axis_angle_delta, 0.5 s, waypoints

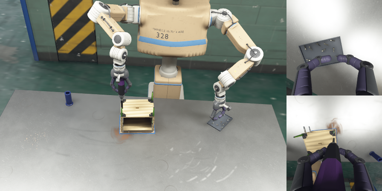R 438 -279 302, 1 3 -100, -5 -100 -3, 27, tips 0 -26 146, 0 17 146. L 369 296 52, 11 8 -99, 64 -77 1, 13, tips 0 15 130, 0 -14 130. Base. Camera 1726 -138 1416, -75 -1 -66, -4 100 3

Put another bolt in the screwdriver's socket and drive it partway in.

right position: -0.2 0.0 -1.1; gripper: 1.2; thumb: 0.0 2.8 -1.2; index: 0.0 -3.8 -2.3
left position: 0.0 0.0 0.0; gripper: 1.3; thumb: 0.0 -0.1 0.0; index: 0.0 0.1 0.0
base: 0.0 0.0 0.0
